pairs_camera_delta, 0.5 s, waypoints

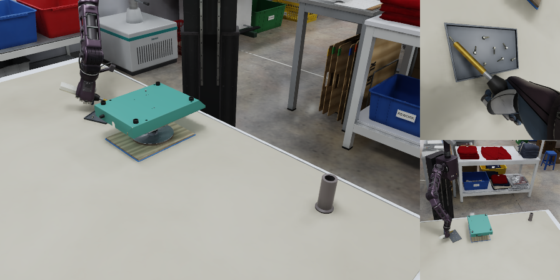R -467 -152 1578, -37 27 89, -3 95 -30, 0, tips 30 55 86, 17 31 59, 5 29 59, -7 26 55, -17 25 54. Base. Camera 705, 1 -86 -51

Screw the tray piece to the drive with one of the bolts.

position x=+15 y=+4 z=-7 rotation rx=-0.1 ry=-0.1 rz=+0.0 thumb thumb_x=-2 thumb_y=+5 thumb_z=-3 index index_x=+1 index_y=+7 index_z=-12 middle middle_x=+0 middle_y=+9 middle_z=-11 ring ring_x=-2 ring_y=+10 ring_z=-14 little little_x=-2 little_y=+10 little_z=-15 | base forward=+0 left=+0 turn_left=+0.0
